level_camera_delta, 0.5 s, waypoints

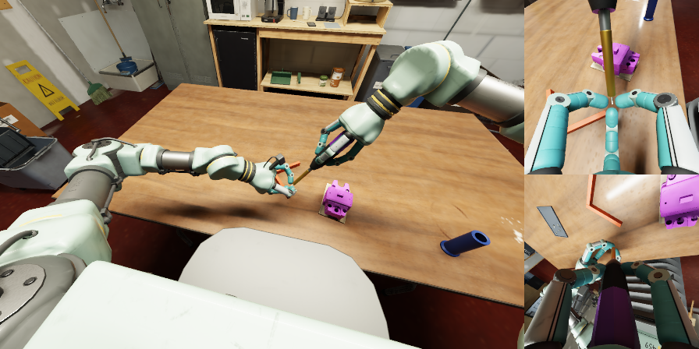R 160 327 325, -51 86 -3, 31 15 -94, 26, tips 0 -18 146, 19 13 147, -19 11 146. L 93 456 318, 83 55 7, 31 -36 -88, 12, tips 0 14 132, 12 -7 132, -12 -7 132. Base. Camera 559, 0 78 63, 100 0 0

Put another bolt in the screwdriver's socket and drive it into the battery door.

R506492499501499498485t503521488i460481469m535486476 L482505499500500500502t500500500i501500500m500500500 B500500500
